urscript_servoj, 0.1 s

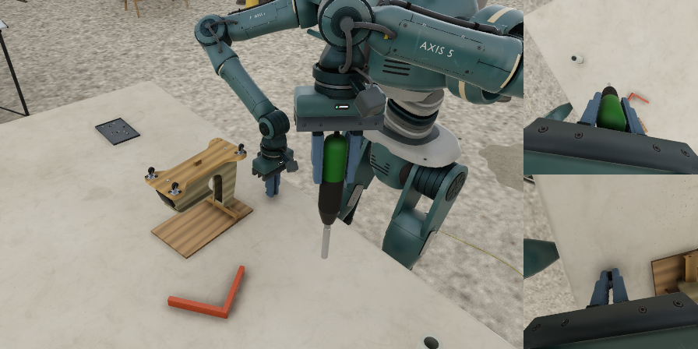R joints 74 38 -122 119 -126 62 -4, 292 -146 25, 1 0 -100, 99 14 1, 8. L joints 111 43 -91 86 96 -106 97, 510 264 424, 7 12 -99, 82 -58 -1, 34. Torso joints 450. Base. Camera 896 612 800, -48 -64 -60, -80 60 0
servoj([1.2905, 0.6611, -2.1363, 2.0786, -2.1973, 1.0836, -0.0660]) # right
rq_move(237) # right
servoj([1.9418, 0.7536, -1.5917, 1.4966, 1.6840, -1.8460, 1.6878]) # left
rq_move(177) # left
set_torso([0.450])
set_base([0.000, 0.000, 0.0000])

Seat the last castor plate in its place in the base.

servoj([1.3516, 0.7684, -2.1262, 2.2123, -2.1631, 1.0963, -0.0888]) # right
rq_move(255) # right
servoj([1.9442, 0.7528, -1.5903, 1.4975, 1.6853, -1.8486, 1.6898]) # left
rq_move(255) # left
set_base([0.000, 0.000, -0.0001])
